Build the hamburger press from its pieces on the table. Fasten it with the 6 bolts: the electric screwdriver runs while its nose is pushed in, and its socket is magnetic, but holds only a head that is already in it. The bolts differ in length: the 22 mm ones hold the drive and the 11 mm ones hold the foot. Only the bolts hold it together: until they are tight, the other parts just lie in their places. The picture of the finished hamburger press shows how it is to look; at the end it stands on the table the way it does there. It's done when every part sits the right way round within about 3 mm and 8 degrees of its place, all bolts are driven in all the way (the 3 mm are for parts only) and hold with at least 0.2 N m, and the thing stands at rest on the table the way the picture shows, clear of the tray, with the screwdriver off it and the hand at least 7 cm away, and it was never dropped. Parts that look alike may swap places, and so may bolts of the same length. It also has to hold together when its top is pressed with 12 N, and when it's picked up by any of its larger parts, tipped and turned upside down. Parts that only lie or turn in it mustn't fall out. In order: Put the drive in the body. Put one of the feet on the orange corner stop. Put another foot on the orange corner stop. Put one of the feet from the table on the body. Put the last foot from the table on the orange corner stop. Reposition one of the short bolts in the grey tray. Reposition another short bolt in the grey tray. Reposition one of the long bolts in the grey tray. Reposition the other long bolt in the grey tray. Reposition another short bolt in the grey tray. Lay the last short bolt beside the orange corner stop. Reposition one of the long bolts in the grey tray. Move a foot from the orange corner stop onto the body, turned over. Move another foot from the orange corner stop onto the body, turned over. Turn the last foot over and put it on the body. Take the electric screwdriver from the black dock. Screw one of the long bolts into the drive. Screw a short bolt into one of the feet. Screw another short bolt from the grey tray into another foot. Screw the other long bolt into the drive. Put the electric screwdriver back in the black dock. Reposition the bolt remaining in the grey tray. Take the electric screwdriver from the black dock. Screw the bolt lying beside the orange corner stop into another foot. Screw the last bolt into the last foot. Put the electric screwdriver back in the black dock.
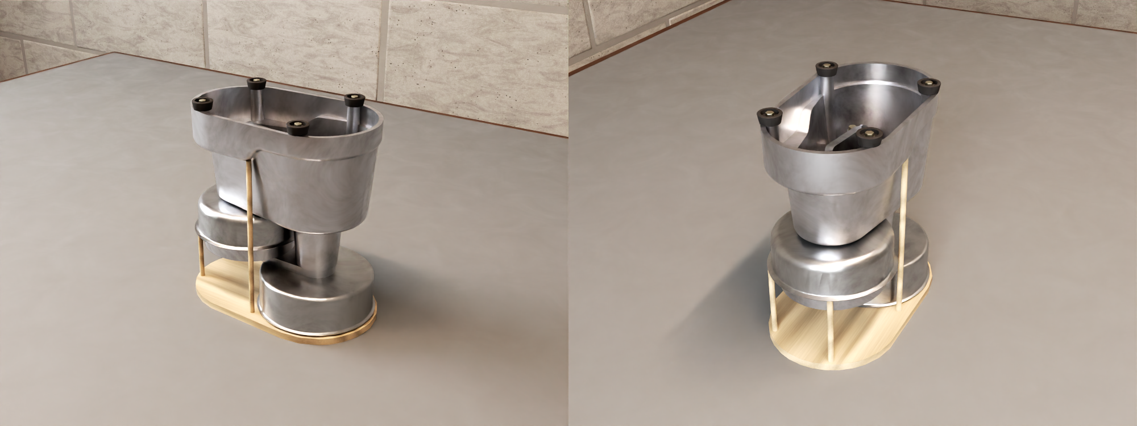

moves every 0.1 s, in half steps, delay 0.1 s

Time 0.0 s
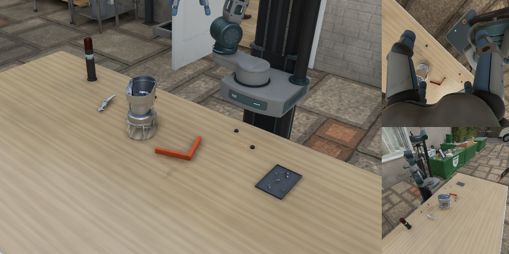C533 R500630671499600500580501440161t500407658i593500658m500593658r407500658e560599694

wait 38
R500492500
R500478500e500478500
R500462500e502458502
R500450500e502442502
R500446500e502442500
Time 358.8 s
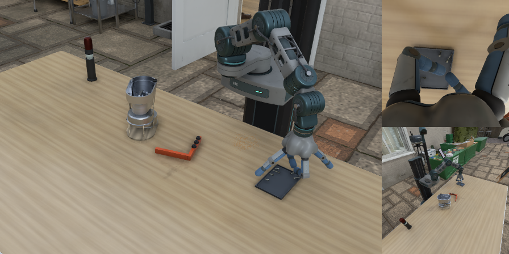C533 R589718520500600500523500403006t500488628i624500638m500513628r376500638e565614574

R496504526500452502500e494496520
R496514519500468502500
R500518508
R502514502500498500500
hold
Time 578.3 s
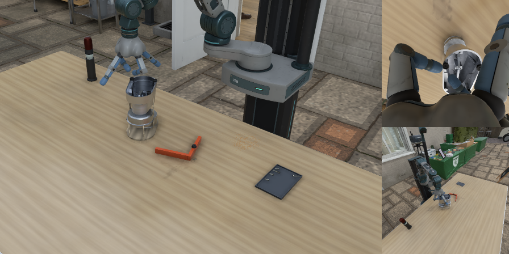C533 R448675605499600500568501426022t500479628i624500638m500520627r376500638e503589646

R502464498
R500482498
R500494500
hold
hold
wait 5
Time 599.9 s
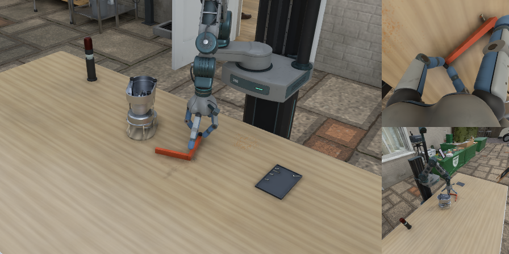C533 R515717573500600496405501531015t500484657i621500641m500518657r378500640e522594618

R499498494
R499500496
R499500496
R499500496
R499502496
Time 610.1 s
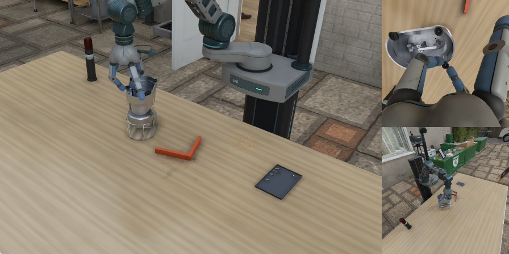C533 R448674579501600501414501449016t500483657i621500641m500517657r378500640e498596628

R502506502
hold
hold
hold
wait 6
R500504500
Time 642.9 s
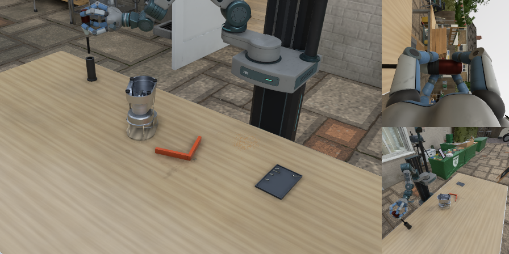C533 R390653693400501504502429571050t500466656i534500656m500535656r466500656e502599692

R519470477t500525489i461498477m499460478r540498477
R537474455i461498478m499460478r540498477
R555484434497496495500i461498478m499460478r540498477e536472461
R565492426491492488500i461498478m499460478r540498477
R574498428487490480500i461498478m499460478r540498477
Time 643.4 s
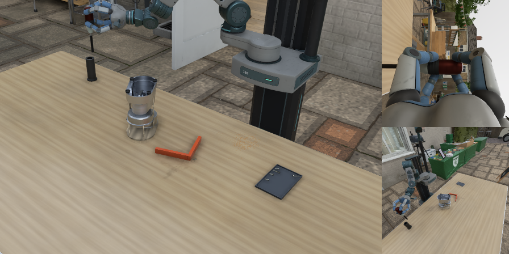C533 R398649684400502502500430571050t500466656i534500656m500535656r466500656e508593686

R574502420484488475500i461498478m499460478r540498477
R573506414483486471500i461498478m499460478r540498477
R576510419485484469500i461498478m499460478r540498477
R578514421486484464500i461498478m499460478r540498477
R575516417489484461500i461498478m499460478r540498477
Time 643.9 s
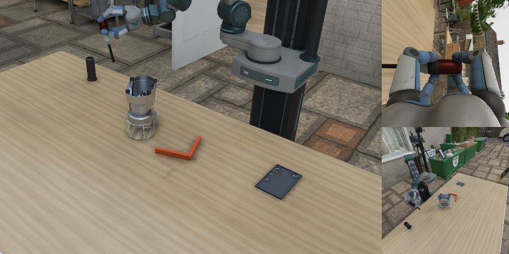C533 R417650663404524490477443579050t500466656i534500656m500535656r466500656e525582685

R575516413491486459500i461498478m499460478r540498477
R573514416493486459500i461497478m499460478r540498477
R574514420497488458500i461497478m499460478r540497477
R572514420498490457500i461497478m499460478r540497477
R572516418502492456500i461497478m499460478r540497477
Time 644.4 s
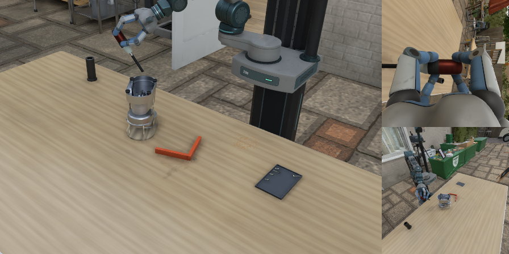C533 R437655642420555476451462578050t500466656i533500656m500535656r466500656e538577688

R571520416507492459500i461497478m499460478r540497477
R571522416512494462500i461497478m499460478r540497477
R571524416514496464500i461497478m499460478r540497477e479506453
R569522417517496467500i461497478m499461478r540497477
R570518418520498471500i461497478m499461479r540497477
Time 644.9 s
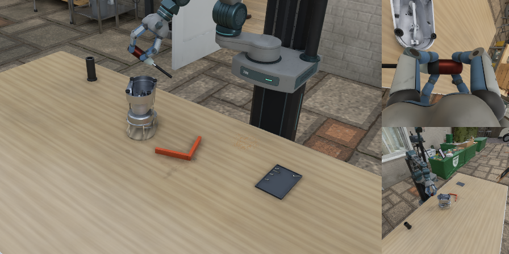C533 R455661620445580477436477573050t500466656i533500656m500535656r466500656e537577680

R569516417521498475500i461497478m499461479r540497477
R573520414522498481500i461497478m499461479r540497477
R573522416523500484500i461497478m499461479r540497477
R577522413524500486500i461497478m499461479r540497477
R575522413523500491500i461497478m499461479r540497477
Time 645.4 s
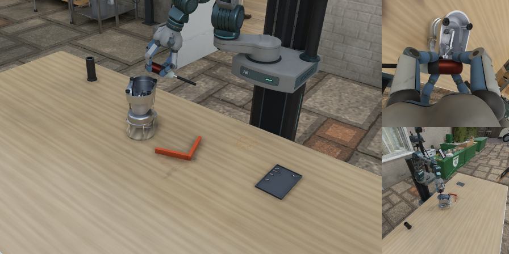C533 R474667599463593493430478568050t500466656i533500656m500535656r466500656e533580659

R573522416519500494500i461497478m499461479r540497477
R572522418516500496500t500525490i461497478m499461479r540497477
R572524420512500499500i461497478m499461479r540497477
R574526420508500500500i461497478m499461479r540497477e528532414
R574526420504500499500i461497478m499461479r540497477
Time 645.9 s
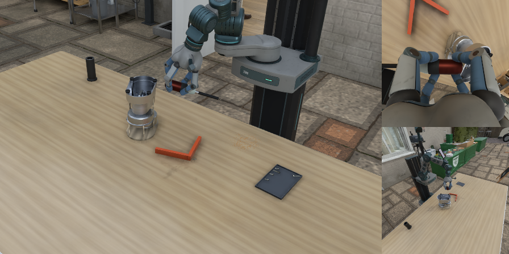C533 R493673577469595509429470564050t500466656i533500656m500535656r466500656e536585632

R574526421i461497478m499461479r540497477
R576526421i461497478m499461479r540497477
R576528421i461497478m499461479r540497477
R573528424i461497478m499461479r540497477
R571526424i461497478m499461479r540497477
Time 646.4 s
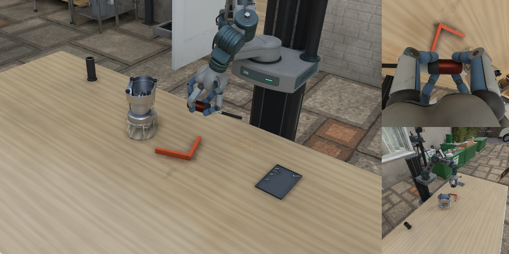C533 R513681556469594511429469564050t500466656i533500656m500535656r466500656e545593612

R571526422i461497478m499461479r540497477
R570528420i461497478m499461479r540497477
R571530422i461497478m499461479r540497477
R571534422i461497478m499461479r540497477
R569540425i461497478m499461479r540497477
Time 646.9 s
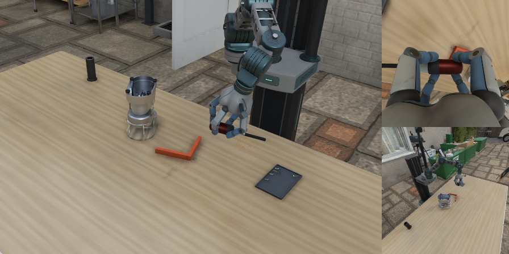C533 R532689535469594511429469564050t500466656i533500656m500535656r466500656e558604592

R562546429i461497478m499461479r540497477
R554550439i461497478m499461479r540497477
R543548455i461497478m499461479r540497477
R527544475i461497478m499461479r540497477
R514534491i461497478m499461479r540497477
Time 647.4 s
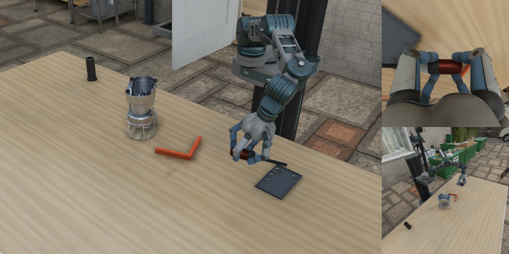C533 R547702518469594511429469564050t500466656i533500656m500534656r466500656e572620575

R508522500i461497478m499461479r540497477
R508512500i461497478m499461479r540497477
R506504501i461497478m499461479r540497477
Ri461497478m499461479r540497477
Ri461497478m499461479r540497477
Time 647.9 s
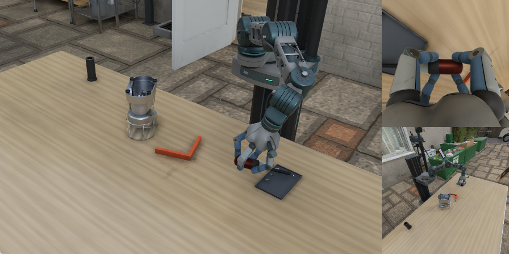C533 R550708517469594510429469564050t500466656i533500656m500534656r466500656e573623574

Ri461497478m499461479r540497477
Ri461497478m499461479r540497476
Ri461497478m499461479r540497476
Ri461497478m499461479r540497476
Ri461497478m499461479r540497476
Ri461497478m499461479r540497476
Ri461497478m499461479r540497476
Ri461497478m499461479r540497476
Ri461497478m499461479r540497476
Ri461497478m499461479r540497476
Ri461497478m499461479r540497476
Ri461497478m499461479r540497476
Ri461497478m499461479r540497476
Ri461497478m499461479r540497476
R500500502i461497478m499461479r540497476
R502502502i461497478m499461479r540497476
R502506502i461497478m499461479r540497476
R504506501i461497478m499461479r540497476
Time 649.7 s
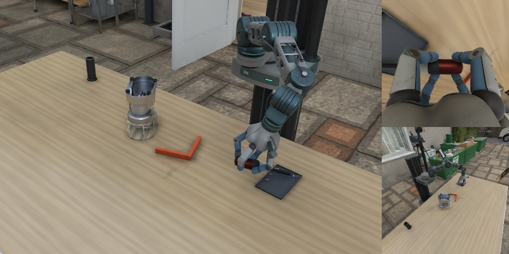C533 R550708517469594510429470564050t500466656i533500656m500534656r466500656e573623575

R502506502i461497478m499462479r540497476
Ri461497478m499462479r540497476
R500498502i461497478m499462479r540497476
Ri461497478m499462479r540497476
Ri461497478m499462479r540497476
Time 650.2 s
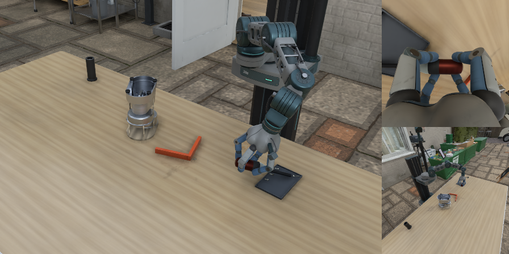C533 R551710517469594510429470564050t500466656i533500656m500535656r466500656e573624575

R500498500i461497478m499462479r540497476
Ri461496478m499462479r540497476
Ri461496478m499462479r540497476
Ri461496478m499462479r540497476
Ri461496478m499462479r540497476
Ri461496478m499462479r540497476
Ri461496478m499462479r540497476
Ri461496478m499462479r540496476
Ri461496478m499462479r540496476
R502500502i461496478m499462479r540496476
R509502502i461496478m499462479r540496476
R513502501i461496478m499462479r540496476e504510501
R513502501i461496478m499462480r540496476
R508500500i461496478m499462480r540496476
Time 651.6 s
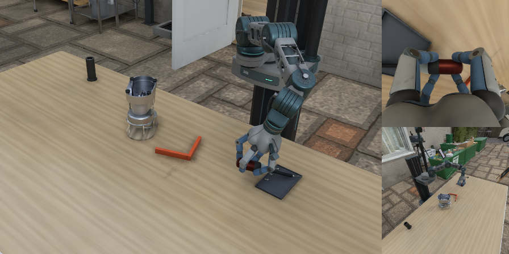C533 R552710518469594510429470564050t500466656i533500656m500535656r466500656e573625575

R506498501i461496478m499462480r540496476
R506498501498498498500i461496478m499462479r540496476
R505498503492498500500i461496478m499462480r540496476
R501498504484494500500i461496478m499462480r540496476
R501498504475492498500i461496478m499462480r540496476
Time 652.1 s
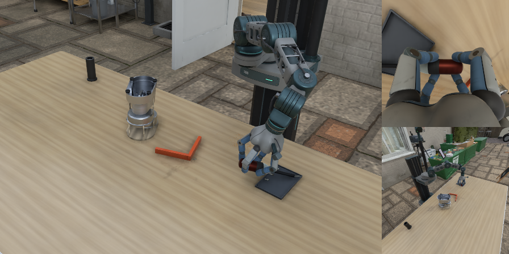C533 R554711518469595508429471564050t500466656i533500656m500535656r466500656e573625577

R501498506470490496500t500524490i461496478m499462479r540496476
R501498506469488497500i461496478m499462479r540496476
R501498506469488497500i461496478m499462480r540496476
R501498506468490495500i461496478m499462480r540496476
R499498506470488496500i461496478m499462480r540496476
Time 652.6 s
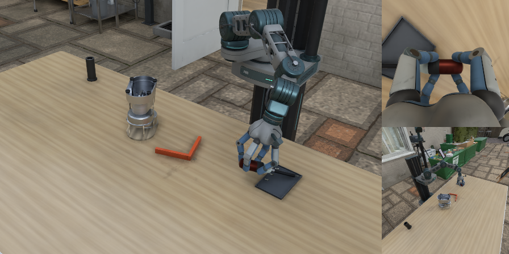C533 R554711518471594480422489562050t500466656i533500656m500534656r466500656e564619593

R501498506469488497500i461496478m499462480r540496476
R501500506469488497500i461496478m499462480r540496476
R501500506469488497500i461496478m499462480r540496476
R501500504470490496500i461496478m499462480r540496476
R501500504470490496500i461496478m499462480r540496476
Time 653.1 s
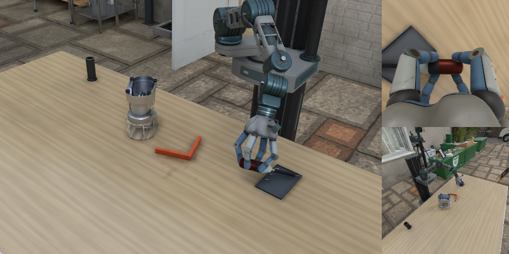C533 R554710518477585452417509555050t500466656i533500656m500534656r466500656e559615608

R501500504469488497500i461496478m499462480r540496476
R501502504469488497500i461496478m499462480r540496476
R499502504469488497500i461496478m499462480r540496476
R498504502469488499500i461496478m499462480r540496476
R500502502471490498500i461496478m499462480r540496476
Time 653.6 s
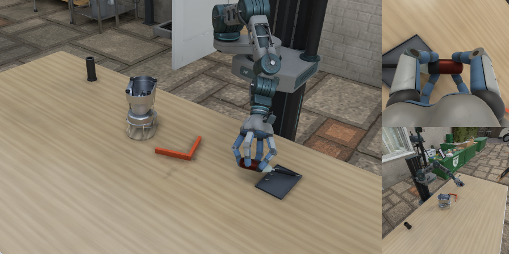C533 R554710519486568428413525541049t500466656i533500656m500534656r466500656e557616616

R498502502473490498500i461496478m499462480r540496476
R497500503481492498500i461496478m499462480r540496476
R490496500i461496478m499462480r540496476
R485488497i461496478m499462480r540496476
R479484499i461496478m499462480r540496476
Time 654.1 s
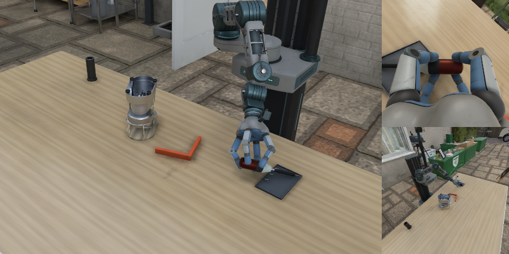C533 R554710519492553416410533529049t500466656i533500656m500534656r466500656e555620618

R485486499i461496478m499462480r540496476
Ri461496478m499462480r540496476
Ri461496478m499462480r540496476
R498498500i461496478m499462480r540496476
Ri461496478m499462480r540496476
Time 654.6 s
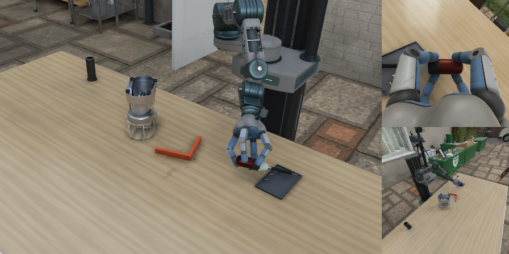C533 R551708519492553416410533529049t500466656i533500656m500534656r466500656e553618619

Ri461496478m499462480r540496476
Ri461496478m499462480r540496476
Ri461496478m499462480r540496476
Ri461496478m499462480r540496476
Ri461496478m499462480r540496476
Ri461496478m499462480r540496476
Ri461496478m499462480r540496476
Ri461496478m499462480r540496476
Ri461496478m499462480r540496476
Ri461496478m499462480r540496476
Ri461496478m499463480r540496476
R498492500i461496478m499463480r540496476
R496478501i461496478m499463480r540496476
R491460506i461496478m499463480r540496476
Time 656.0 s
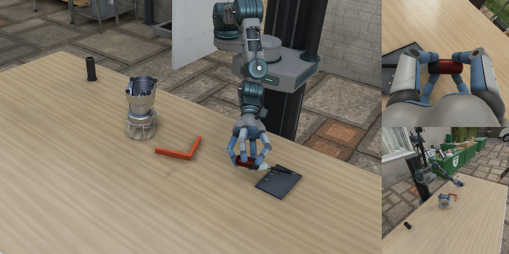C533 R550707519492553416410533530049t500466656i533500656m500534656r466500656e552618619

R484442512498500500500i461496478m499463480r540496476
R470426523497502505500i461496478m499463480r540496476
R456418539496504511500i461496478m499463480r540496476e487448560
R446420549493504516500i461496478m499463480r540496476
R440424551492506520500i461496478m499463480r540496476
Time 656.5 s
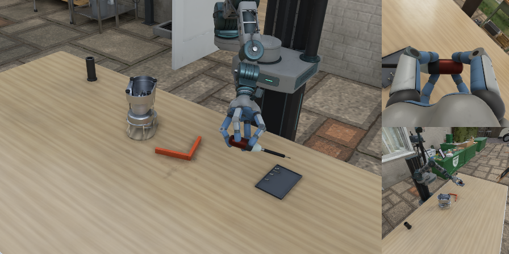C533 R543690525487551415409528530049t500466656i533500656m500534656r466500656e550607628

R438428551493508524500i461496478m499463480r540496476
R441436555494508528500i461496478m499463480r540496476
R439436557495510530500i461496478m499463480r540496476
R437436557495512534500i461496478m499463480r540496476e507466541
R435434556498514535500i461496478m499463480r540496476
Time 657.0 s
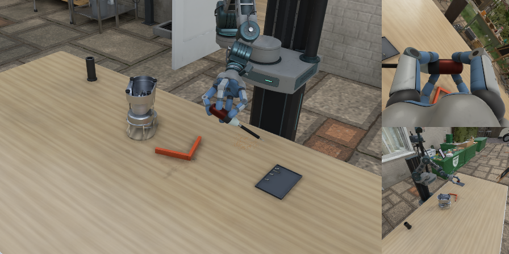C533 R526672539470541414407508536049t500466656i533500656m500534656r466500656e549596644

R435436556498514535500i461496478m499463480r540496476
R433440558500516537500i461496478m499463480r540496476e504478526
R433440558503518538500i461496478m499463480r540496476
R433442556505518538500i461496478m499463480r540496476e503482512
R431440559505518540500i461496478m499463480r540496476
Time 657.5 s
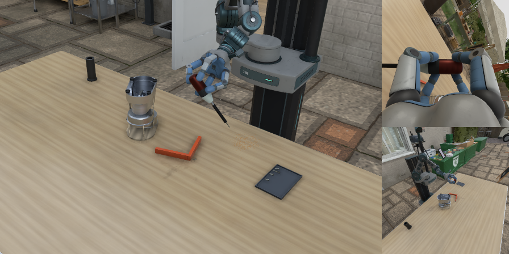C533 R509656555448528419415477548049t500466656i533500656m500534656r466500656e550589653

R433442558506520537500i461496478m499463480r540496476
R433446558510520537500i461496478m499463480r540496476
R431446559510520535500i461495478m499463480r540496476
R429446559511520532500i461495478m499463480r540496476
R429448559511520530500i461495478m499463480r540496476
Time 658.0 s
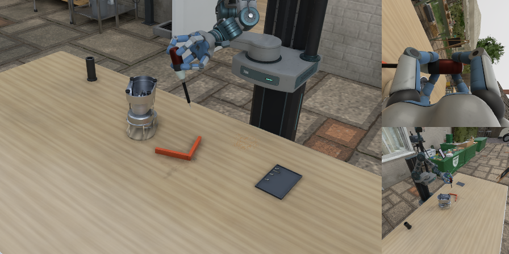C533 R490641571428513431436448557049t500466656i533500656m500534656r466500656e549586657

R427446560512520526500i461495478m499463480r540496476
R426448562512518524500i461495478m499463480r540496476
R426452562511514520500i461495478m499463480r540496476
R428464562507510515500i461495478m499463480r540496476
R430478561502506508500i461495478m499463480r540496476
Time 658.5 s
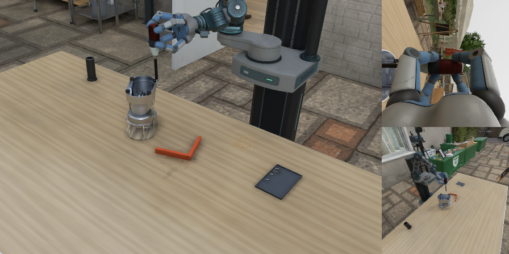C533 R471628587417503444458430558049t500466656i533500656m500534656r466500656e545582664

R448502551i461495478m499463480r540496476
R473528527500502500500i461495478m499463480r540495476
R494546508i461495478m499463480r540495476
R500550500i461495478m499463480r540495476
R498544502i461495478m499463480r540495476
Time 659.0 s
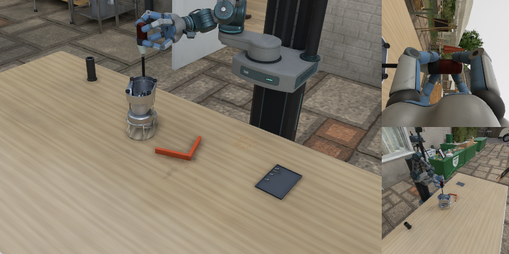C533 R462634595416502446461429558049t500466656i533500656m500534656r466500656e541583666

R500534500i461495478m499463480r540495476
R502522498i461495478m499463480r540495476
Ri461495478m499463480r540495476
Ri461495478m499463481r540495476
Ri461495478m499463481r540495476
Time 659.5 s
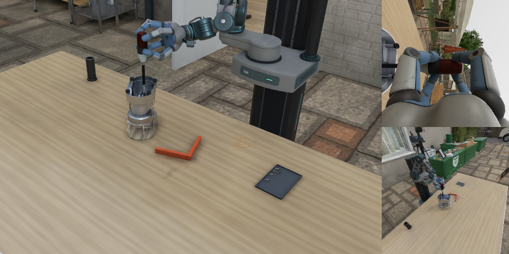C533 R462640595416502446461429559049t500466656i533500656m500534656r466500656e540588659

R500500500i461495478m499463481r540495476
Ri461495478m499463480r540495476
Ri461495478m499463480r540495476
Ri461495478m499463481r540495476
Ri461495478m499463481r540495476
Ri461495478m499463481r540495476
Ri461495478m499463481r540495476
Ri461495478m499463481r540495476
Ri461495478m499463481r540495476
Ri461495478m499463481r540495476
Ri461495478m499463481r540495476
Ri461495478m499463481r540495476
Ri461495478m499463481r540495476
R500500502i461495478m499463481r540495476
R501504504i461495478m499463481r540495476
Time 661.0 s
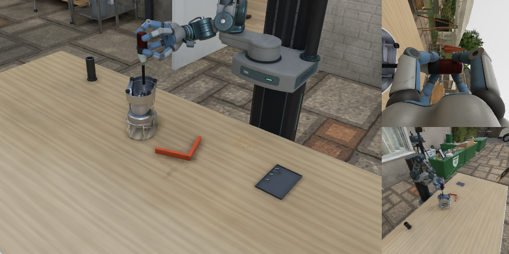C533 R461640595416502446461429559049t500466656i533500656m500534656r466500656e540588659

R501506504i461495478m499463481r540495476
R500506502i461495478m499463481r540495476
R500504500i461495478m499463481r540495476
Ri461495478m499463481r540495476
Ri461495478m499463481r540495476
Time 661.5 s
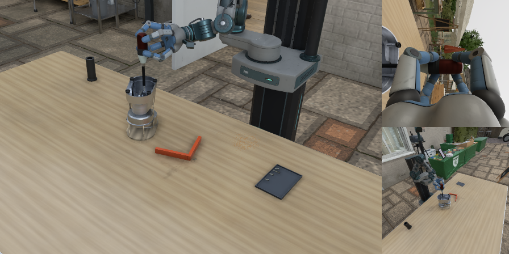C533 R462642596416502446461429559049t500466656i533500656m500534656r466500656e540589659

Ri461495478m499464481r540495476
Ri461495478m499464481r540495476
Ri461495478m499464481r540495476
Ri461495478m499464481r540495476
Ri461495478m499464481r540495476
Ri461495478m499464481r540495476
Ri461495478m499464481r540495476
Ri461495478m499464481r540495476
Ri461495478m499464481r540495476
Ri461495478m499464481r540495476
Ri461495478m499464481r540495476
Ri461495478m499464481r540495476
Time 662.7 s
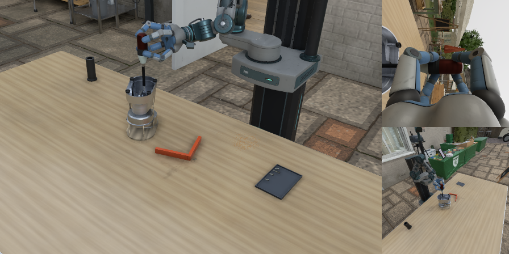C533 R462642596416502446461429559049t500466656i533500656m500534656r466500656e540589659

Ri461495478m499464481r540495476
Ri461495478m499464481r540495476
R500500500i461495478m499464481r540495476
R498502498i461495478m499464481r540495476
R497502497i461495478m499464481r540495476
R501500496i461495478m499464481r540495476
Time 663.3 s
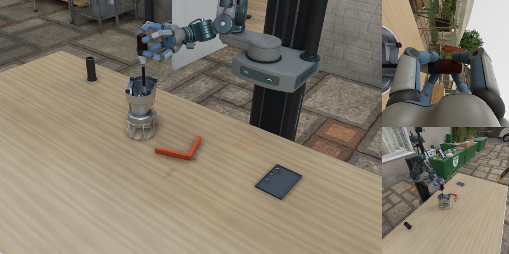C533 R461642596416502446461429559049t500466656i533500656m500534656r466500656e540589658

R506498499i461495478m499464481r540495476
R507498503i461495478m499464481r540495476
R501498506i461495478m499464481r540495476
R497498505i461495478m499464481r540495476
R496498501i462495478m499464481r540495476
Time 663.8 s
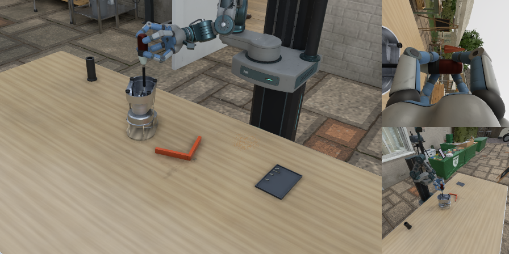C533 R462643596416502446461429559049t500466656i533500656m500534656r466500656e540589658

R498500498i462495478m499464481r540495476
R499500496i461495478m499464481r540495476
R501498496i461495478m499464481r540495476
R504498499i461495478m499464481r540495476
R505498503i462495478m499464481r540495476
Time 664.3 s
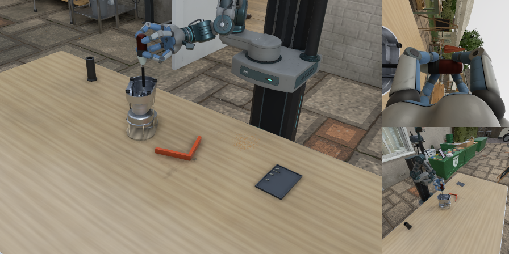C533 R461643595416502446461429559049t500466656i533500656m500534656r466500656e540589658

R503500505i462495478m499464481r540495476
R498500502i462495478m499464481r540495476
R496500501i462495478m499464481r540495476
R495498497i462494478m499464481r540495476
R499498496i462494478m499464481r540495476
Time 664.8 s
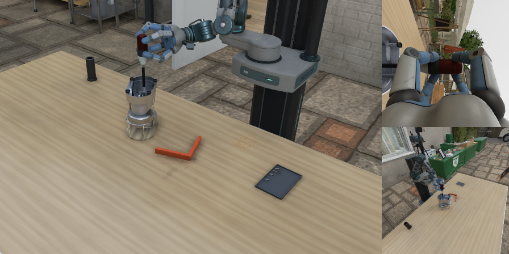C533 R461643596416502446461429559049t500466656i533500656m500534656r466500656e540590658

R503498495i462494478m499464481r540495476
R506498499i462494478m499464481r540495476
R505498503i462494478m499464481r540495476
R503500505i462494478m499464481r540495476
R500500502i462494478m499464481r540495476
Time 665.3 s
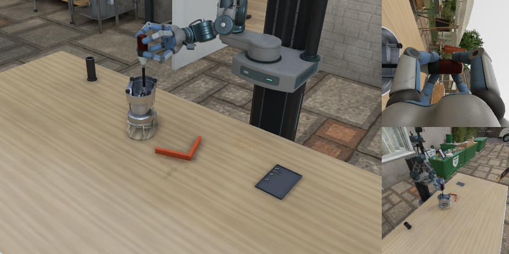C533 R462643596416502446461429558049t500466656i533500656m500534656r466500656e540590658

R498502500i462494478m499464481r540495476
Ri462494478m499464481r540495476
R500500500i462494478m499464481r540495476
R500500500i462494478m499464481r540495476
R500502498i462494478m499464481r540495475
